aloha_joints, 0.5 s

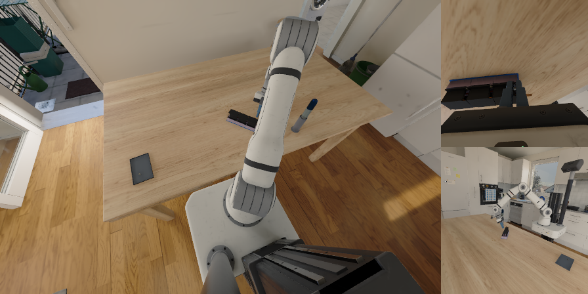R joints 37 46 92 4 65 10, 471 -292 818, -27 28 -92, -75 -66 2, 6. Torso joints 456. Base. Camera -13 126 1472, 48 -18 -86, -35 -94 0
[0.645, 0.809, 1.605, 0.070, 1.127, 0.172, 0.05, 0.456, 0.000, 0.000, 0.000]

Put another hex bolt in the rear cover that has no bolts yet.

[0.647, 0.817, 1.612, 0.070, 1.113, 0.170, 0.05, 0.456, 0.000, 0.000, 0.000]
